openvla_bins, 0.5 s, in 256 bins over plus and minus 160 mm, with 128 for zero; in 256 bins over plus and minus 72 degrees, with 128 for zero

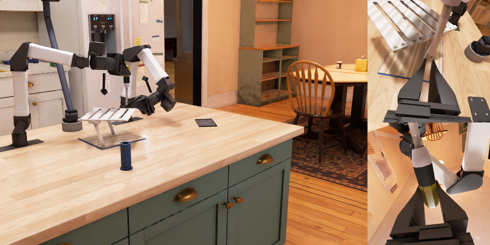R -271 -232 1915, 68 -8 73, -73 -19 66, 27. L -256 -88 1965, -68 51 -53, -69 -18 70, 12. Camera 548, 0 -97 -25

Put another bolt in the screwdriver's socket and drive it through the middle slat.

107 113 104 129 157 132 59 141 118 83 152 141 104 42
